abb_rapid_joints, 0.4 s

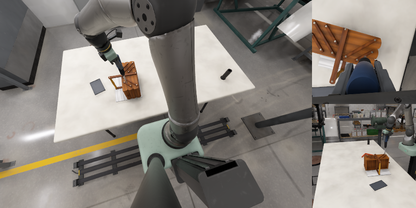R joints -19 19 16 100 -20 66 -64, 472 210 353, 6 -22 -97, -96 -29 0, 34. Torso joints 575. Base. Camera -11 133 802, 39 -11 -91, -28 -96 0
MoveAbsJ [-19.3,19.4,15.6,100.3,-19.5,66.4,-63.9], vmax, fine, tool0;
g_MoveTo 34.2;
Set_torso [574.7];
Set_base [0.0,0.0,0.0];

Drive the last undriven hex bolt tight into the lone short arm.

MoveAbsJ [-18.1,16.6,16.4,104.8,-19.8,63.5,-68.7], vmax, fine, tool0;
g_MoveTo 24.2;
Set_base [0.0,0.1,0.0];
